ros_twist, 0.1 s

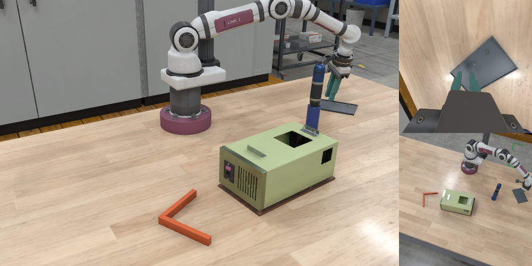R 113 538 36, -24 4 -97, 94 -24 -25, 17. Camera 1120 -579 583, -78 44 -44, 49 87 0

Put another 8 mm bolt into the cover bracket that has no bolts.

twist: {linear: {x: -0.020, y: -0.011, z: 0.008}, angular: {x: -0.01, y: 0.40, z: -0.56}}
gripper: {position: 0.017}
